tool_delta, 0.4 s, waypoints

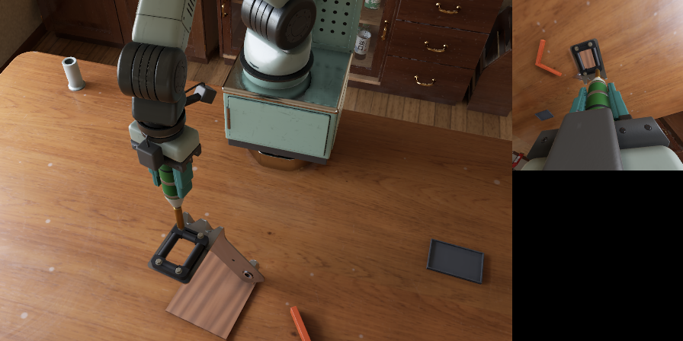R -131 668 536, 0 100 -1, -86 1 51, 38. Camera 1002, 1 77 64, 100 -1 0

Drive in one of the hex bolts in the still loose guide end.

R500500502500500500490
